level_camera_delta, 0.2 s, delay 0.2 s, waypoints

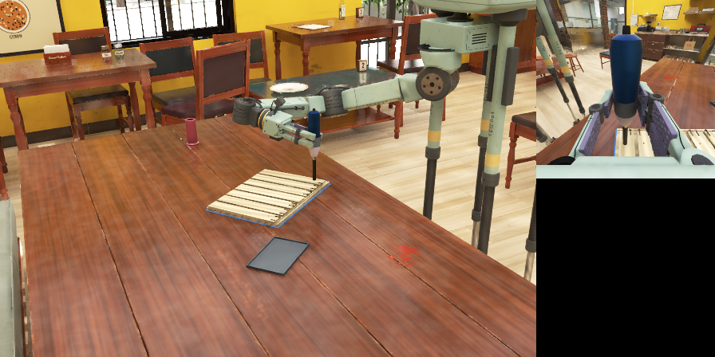R 104 538 1562, 83 21 -52, -53 -1 -85, 37. Base. Camera 690, -2 39 92, 100 5 0

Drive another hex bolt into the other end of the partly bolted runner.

R503485497501500500483 B500500500
